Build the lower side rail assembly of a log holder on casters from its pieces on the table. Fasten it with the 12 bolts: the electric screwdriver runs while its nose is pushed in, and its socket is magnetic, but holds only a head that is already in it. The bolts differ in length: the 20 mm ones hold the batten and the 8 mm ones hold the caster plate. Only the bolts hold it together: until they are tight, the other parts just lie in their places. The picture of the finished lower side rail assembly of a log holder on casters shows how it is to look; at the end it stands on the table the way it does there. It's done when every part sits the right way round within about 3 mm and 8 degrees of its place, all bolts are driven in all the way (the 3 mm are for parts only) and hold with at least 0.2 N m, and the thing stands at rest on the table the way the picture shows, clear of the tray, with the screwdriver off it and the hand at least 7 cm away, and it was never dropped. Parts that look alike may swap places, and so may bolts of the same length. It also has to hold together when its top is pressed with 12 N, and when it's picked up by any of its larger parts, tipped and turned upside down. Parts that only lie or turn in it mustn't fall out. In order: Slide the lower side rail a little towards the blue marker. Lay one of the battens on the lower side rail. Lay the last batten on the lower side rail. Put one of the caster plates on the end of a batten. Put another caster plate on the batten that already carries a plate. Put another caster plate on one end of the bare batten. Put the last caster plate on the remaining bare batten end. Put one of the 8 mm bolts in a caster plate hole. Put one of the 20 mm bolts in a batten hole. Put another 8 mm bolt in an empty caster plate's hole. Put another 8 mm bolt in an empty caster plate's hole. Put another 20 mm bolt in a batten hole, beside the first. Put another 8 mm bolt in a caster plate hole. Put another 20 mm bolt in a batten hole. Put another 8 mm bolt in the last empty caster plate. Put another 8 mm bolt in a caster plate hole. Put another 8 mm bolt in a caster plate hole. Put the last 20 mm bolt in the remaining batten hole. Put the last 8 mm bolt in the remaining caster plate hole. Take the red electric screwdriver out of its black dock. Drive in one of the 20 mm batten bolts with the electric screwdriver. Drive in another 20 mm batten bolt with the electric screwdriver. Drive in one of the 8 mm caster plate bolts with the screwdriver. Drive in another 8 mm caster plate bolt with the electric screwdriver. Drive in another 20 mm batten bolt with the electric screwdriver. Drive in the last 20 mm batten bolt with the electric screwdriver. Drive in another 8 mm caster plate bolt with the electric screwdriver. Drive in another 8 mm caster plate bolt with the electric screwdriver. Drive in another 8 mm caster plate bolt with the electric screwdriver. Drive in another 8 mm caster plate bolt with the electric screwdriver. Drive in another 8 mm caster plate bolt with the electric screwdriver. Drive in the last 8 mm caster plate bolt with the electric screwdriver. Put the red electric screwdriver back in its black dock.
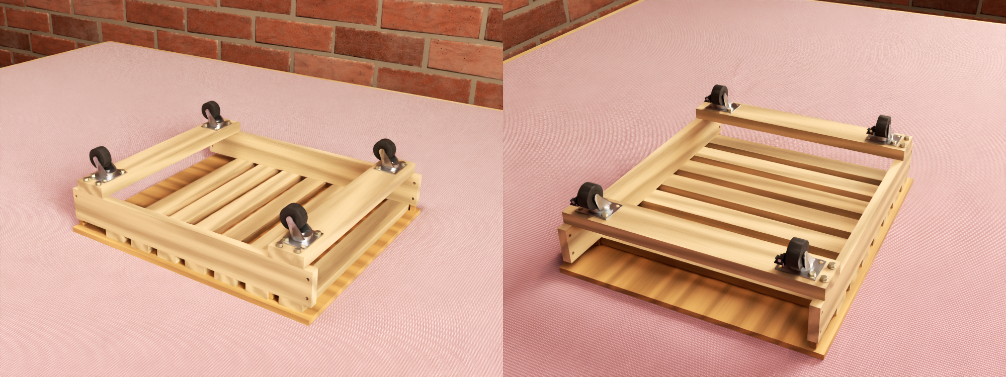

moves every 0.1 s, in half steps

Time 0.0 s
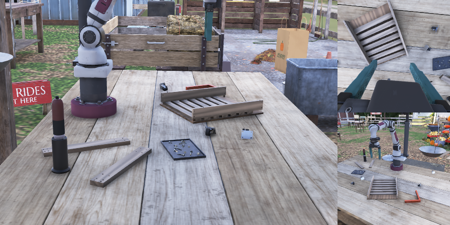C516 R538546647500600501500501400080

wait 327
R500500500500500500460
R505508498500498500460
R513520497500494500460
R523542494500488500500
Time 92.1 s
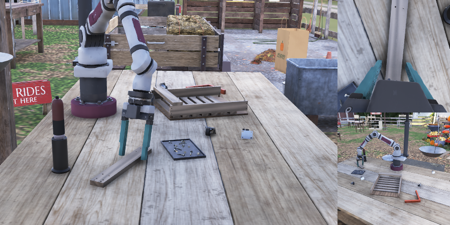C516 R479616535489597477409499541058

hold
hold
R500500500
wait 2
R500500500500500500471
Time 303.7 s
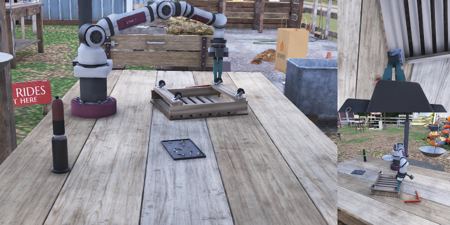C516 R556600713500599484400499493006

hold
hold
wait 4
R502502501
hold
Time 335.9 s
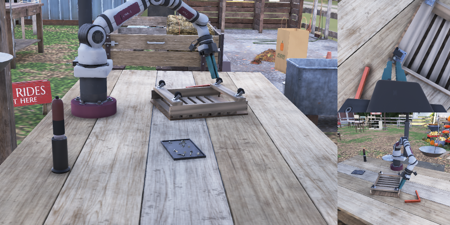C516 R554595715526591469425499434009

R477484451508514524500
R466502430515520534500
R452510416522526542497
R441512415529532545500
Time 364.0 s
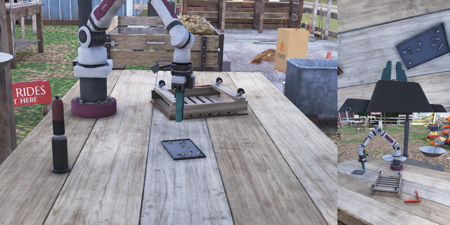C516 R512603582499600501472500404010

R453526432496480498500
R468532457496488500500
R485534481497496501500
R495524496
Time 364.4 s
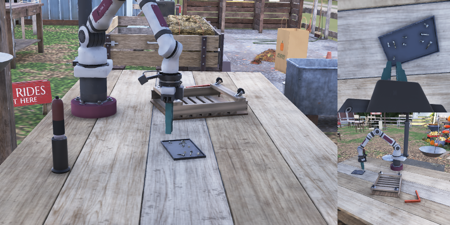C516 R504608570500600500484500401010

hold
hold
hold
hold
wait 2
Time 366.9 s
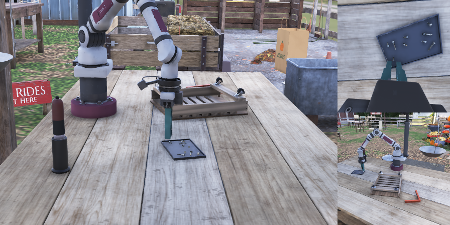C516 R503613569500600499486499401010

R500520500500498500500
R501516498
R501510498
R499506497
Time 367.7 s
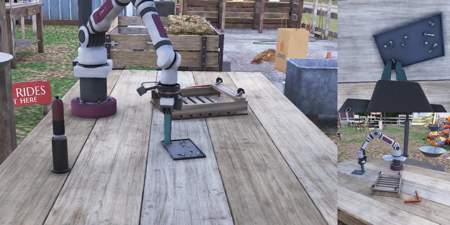C516 R503616568500600500488500401010

R498504499500468500500
R500506500499462502500
R500506500499466502500
R500504500500482500500
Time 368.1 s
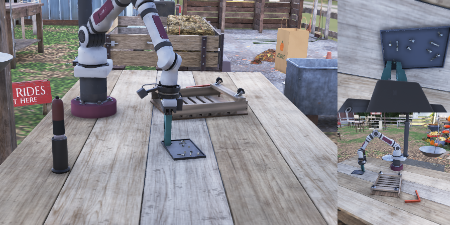C516 R503617568500600499514499401010

hold
hold
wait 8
R500500500500496500500
R501500498500488500500
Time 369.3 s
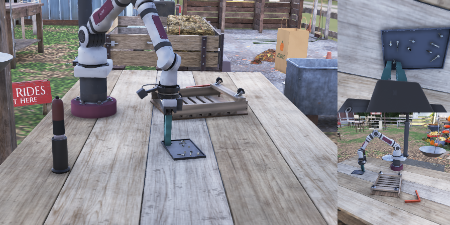C516 R503617568500600499515499401010

R502500496500482500500
R502500496499480502500
R501500498499482502500
R501500498500490500500
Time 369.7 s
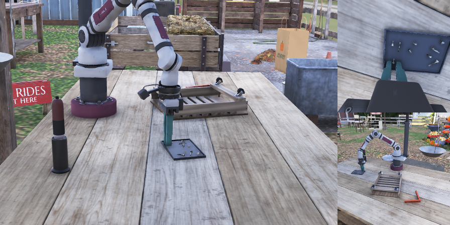C516 R503617567499600499529499404010

hold
R500500500
hold
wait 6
R500500500500500500496
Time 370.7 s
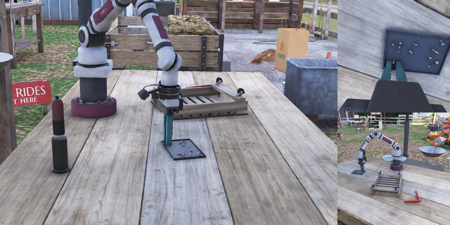C516 R503617567500600499530499405010

hold
hold
hold
hold
R500500500500500500497
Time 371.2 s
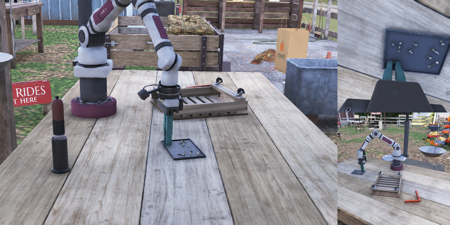C516 R503617567500600499530499405006

hold
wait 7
R500496500
R499486502502502501500
R497474510504506502500
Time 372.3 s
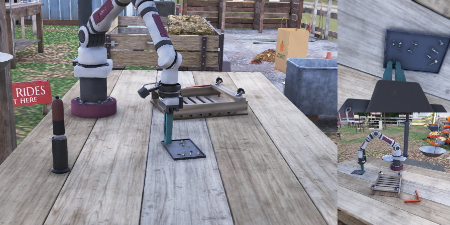C516 R503615567499600500529500404006

R490472533513520504500
R482474558523536507500
R476480575530548511500
R474484585536556513500
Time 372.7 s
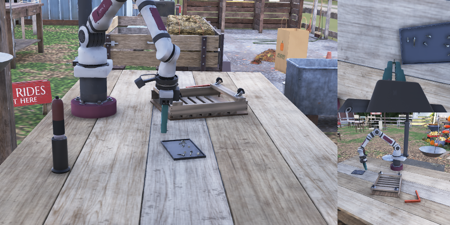C516 R500610578496599514506514401006

R478484590537558516500
R484482588538556519500
R487480590539556521500
R491478591538556523500
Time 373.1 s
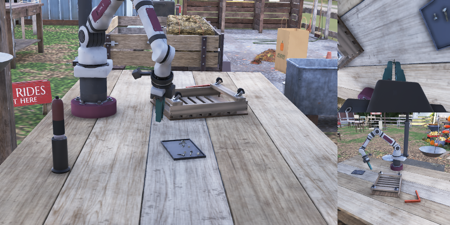C516 R496606599496590544458538418006

R497478588540554524500
R502480581540554524500
R507478577540552527500
R511476572540550528500
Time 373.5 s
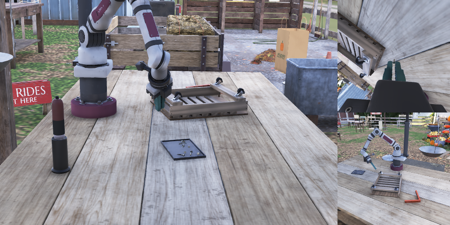C516 R496602614501577564428545447006

R515476570541550529500
R516476563541548529500
R521476557543546530500
R527476549545546531500
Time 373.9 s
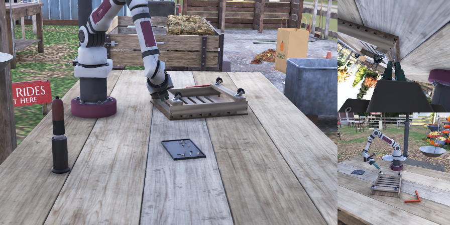C516 R501596629513553583406533494006

R529476541544546533500
R530476535544542533500
R532486531545538531500
R530500526539534526500
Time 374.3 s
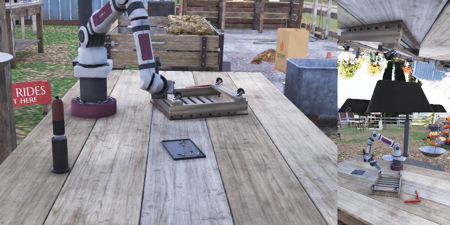C516 R507592636529531591404507528006

R519514516523520516500
R508522506511508505500
R502516501
hold
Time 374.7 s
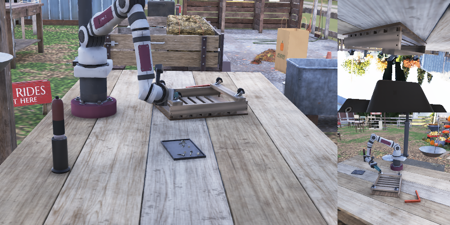C516 R509595637533525591406500534006

hold
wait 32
R499502502
R501504503
R501506503
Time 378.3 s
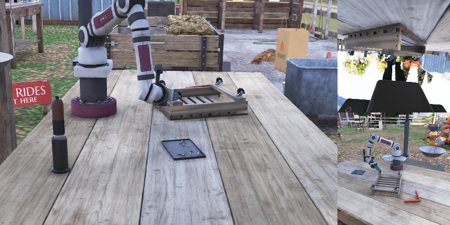C516 R509595638533525591406500534006

R500508504
R500508504
hold
hold
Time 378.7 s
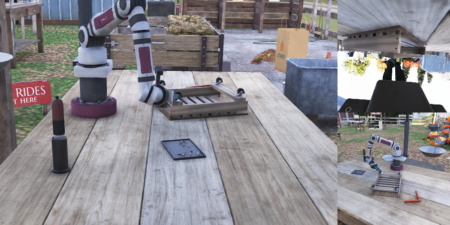C516 R509597638533525591406500534006

hold
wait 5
R503500499
R503504499
R500506500
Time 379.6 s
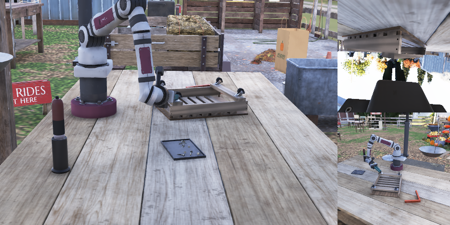C516 R509597638533525591406500534006

hold
R500502500
R500502500
hold
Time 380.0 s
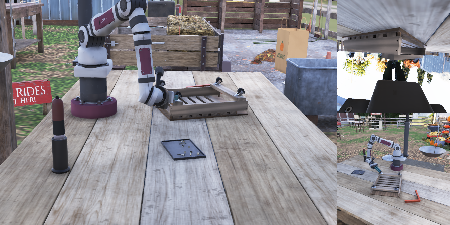C516 R509598638533525591406500534006

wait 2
R500502500
R500504500
R501504498
hold
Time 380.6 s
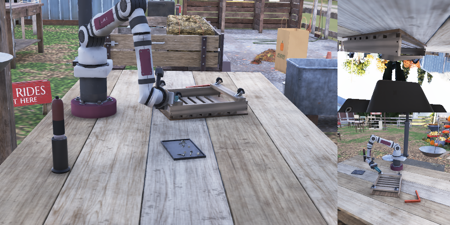C516 R509599638533525591406500534006

hold
hold
hold
R502500501499500502503
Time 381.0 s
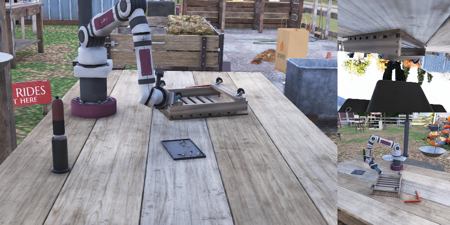C516 R509599638533525591406500534006

hold
hold
hold
hold
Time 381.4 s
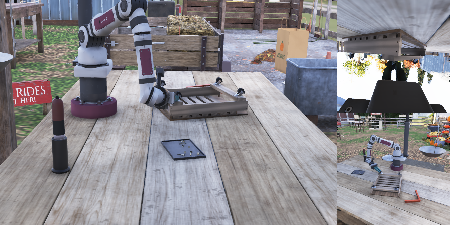C516 R510599638533526591406500534008

hold
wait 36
R498492499
R497482496
R498470495496498498500
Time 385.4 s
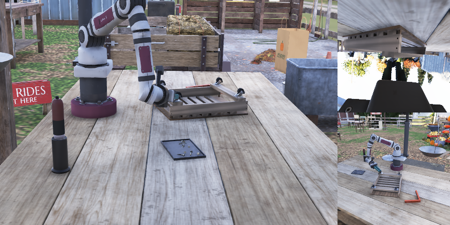C516 R509597638533526591406500534008

R499462488494496495505
R496472471483486489500
R491492451469474482500
R491508433458466477497
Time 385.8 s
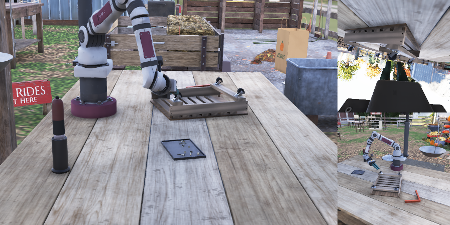C516 R508592630524539589403515520013

R492518420454462475500
R492522407452462476500
R493524396451462478500
R497524392452462481500
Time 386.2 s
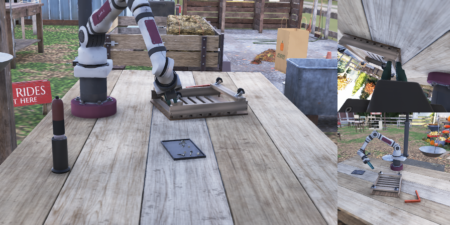C516 R507596610510565575407532485010

R501522394453462482500
R506522394454464484500
R508522393453466486500
R509520391455466487500
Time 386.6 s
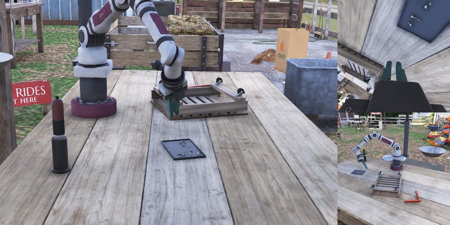C516 R508600588503585553419533451010

R508520388457468488500
R508518388458468490500
R511518392457468492500
R517516393456470494500
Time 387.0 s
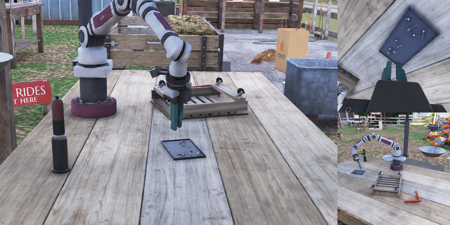C516 R510604564500597526435520426010

R523514391458470495500
R521518399462474497500
R512524417468478498500
R508528448479486498500
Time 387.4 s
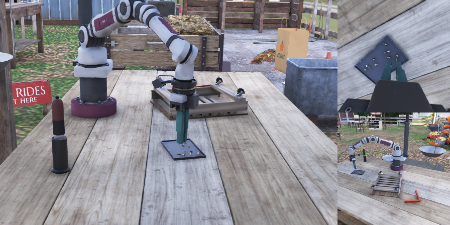C516 R513607547499600504449503414010

R506528478
R504520495
R503510499
R500502500498500499500
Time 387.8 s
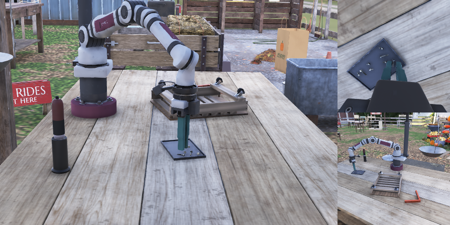C516 R514612544500600500451500413010

R500500500
hold
hold
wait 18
R500504500
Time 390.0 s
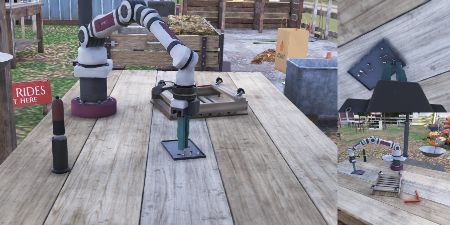C516 R514612544500600500451500413010

R499510502500502500500
R497516501
R498518504500502500500
R499518502
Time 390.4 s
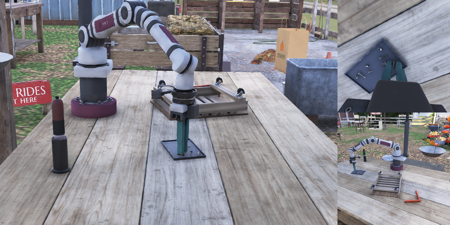C516 R514615545500600500449500414010

R499516502
R500512500
R500506500
hold
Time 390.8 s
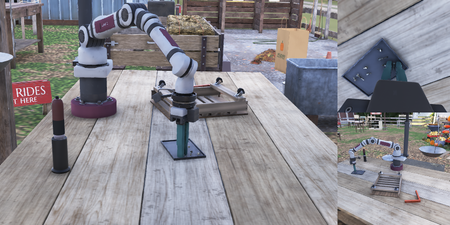C516 R514617545500600500449500414010

hold
hold
hold
hold
hold
hold
R497500501
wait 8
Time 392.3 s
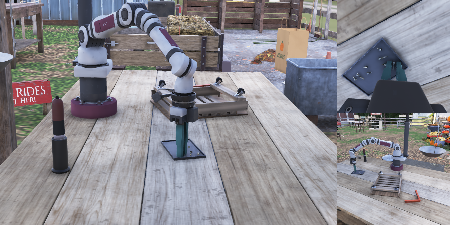C516 R513617545500600500449500414010

R500500500500500500496
hold
hold
hold
R500500500500500500497
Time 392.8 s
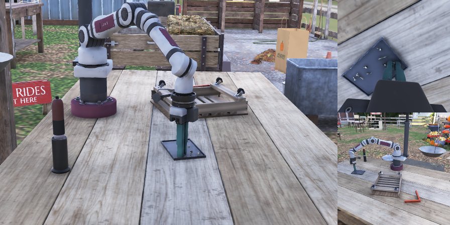C516 R513617545500600500449500414007

hold
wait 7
R500494500
R501482503500498500500
R507478517500488500500
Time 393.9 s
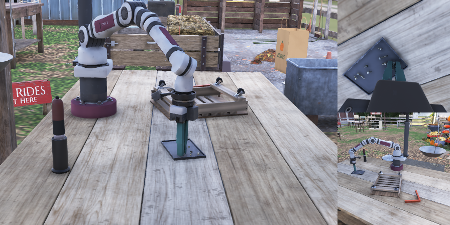C516 R513615545500600500450500414006

R521482539500474500500
R532488562500460500500
R541494580502448501500
R539498593502442501500
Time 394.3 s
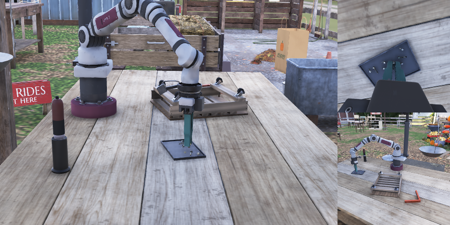C516 R518613555500600499470499405006

R533500596502440501500
R525500599502442501500
R519500601502442501500
R511500601502440501500
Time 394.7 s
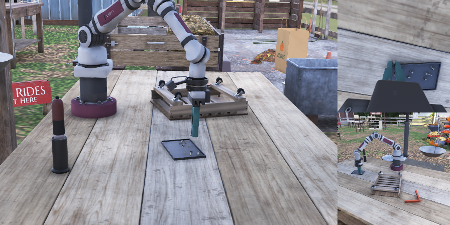C516 R524613578500600499518499402006

R505500598502442501500
R497500597502442501500
R489500595502444501500
R485506580503452499500
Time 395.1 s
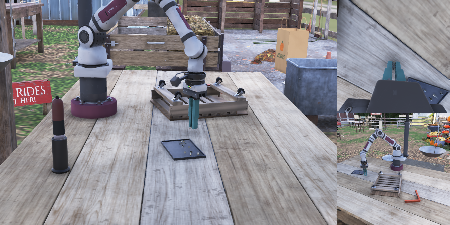C516 R524613596500600498553498415006

R487514558504466500500
R489520535504478502500
R495524515502490501500
R500520504
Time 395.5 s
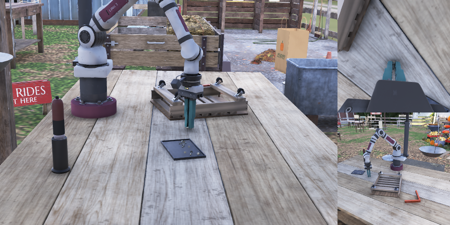C516 R521617607500600499571499430006

hold
R500502500
hold
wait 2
R500502500500500500509
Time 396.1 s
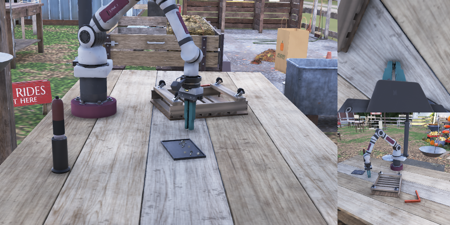C516 R522618607500600500571500430006

hold
hold
hold
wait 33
R500500500496500505500
